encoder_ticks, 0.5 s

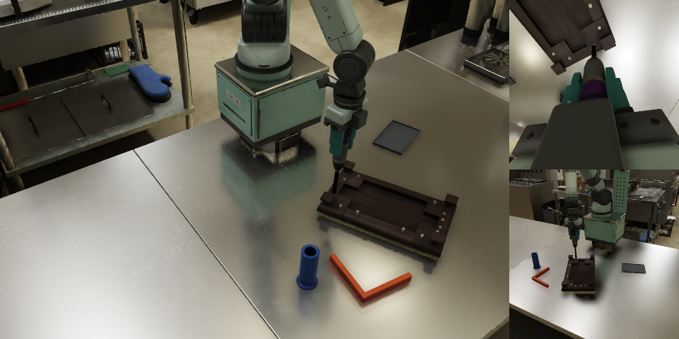R joints 34 29 36 131 -35 30 21, 350 -48 196, -1 0 -100, 17 -99 0, 33. Camera 972 -709 882, -63 42 -65, 56 83 0
2431,2375,2461,3543,1651,2389,2284,33

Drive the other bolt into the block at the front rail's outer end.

2424,2381,2451,3546,1641,2379,2293,23
